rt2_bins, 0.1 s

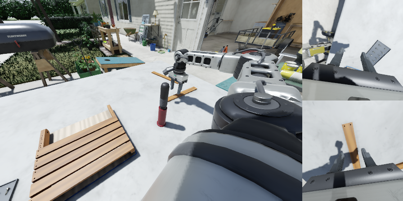R 349 -577 62, 0 0 -100, 96 -26 0, 52. L 341 309 129, 0 0 -100, 100 -4 0, 52. Base. Head -48 40. Camera 97 -63 435, 51 -57 -64, -74 -67 0

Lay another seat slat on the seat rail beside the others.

0 128 128 121 128 128 127 134 128 128 128 128 128 128 134 128 128 128 128 128
